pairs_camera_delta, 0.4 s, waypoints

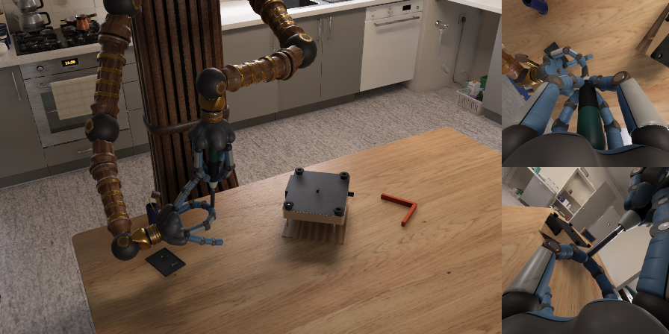R -116 127 1533, 89 -37 27, 43 45 -78, 0, tips 0 -8 162, 136 0 165, 0 8 163, -137 0 165. L -115 18 1461, -4 84 54, 56 -43 71, 24, tips 0 22 178, 17 0 178, 0 -22 178, -28 1 178. Base. Camera 1832, -4 -86 -51

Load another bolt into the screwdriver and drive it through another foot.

R: position x=+1 y=+0 z=+0 grip=+1 thumb thumb_x=+0 thumb_y=+1 thumb_z=-1 index index_x=+0 index_y=+0 index_z=+0 middle middle_x=+1 middle_y=-2 middle_z=-2 ring ring_x=+0 ring_y=+0 ring_z=+0 | L: position x=-3 y=-6 z=+6 rotation rx=-3.1 ry=-12.9 rz=-9.3 grip=-15 thumb thumb_x=+3 thumb_y=-22 thumb_z=-14 index index_x=-25 index_y=-2 index_z=-15 middle middle_x=-4 middle_y=+39 middle_z=-30 ring ring_x=+38 ring_y=+0 ring_z=-26 | base forward=+0 left=+0 turn_left=+0.0
